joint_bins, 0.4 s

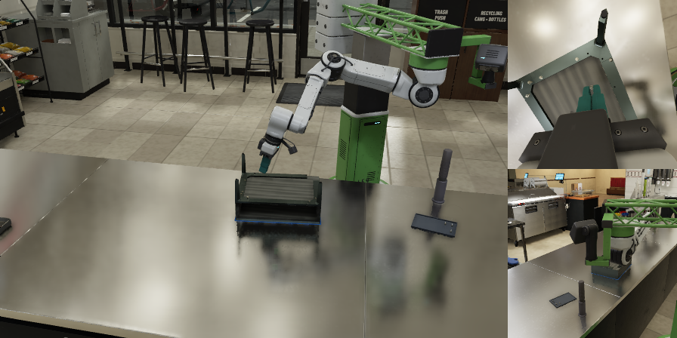R joints 122 106 -119 90 90 -61 95, 298 -648 134, -15 -23 -96, -79 61 -2, 6. Torso joints 353. Base. Camera 1852 -1168 965, -85 26 -45, 30 95 -1

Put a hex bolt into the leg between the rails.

115 115 113 93 109 132 144 0 130 128 128 128
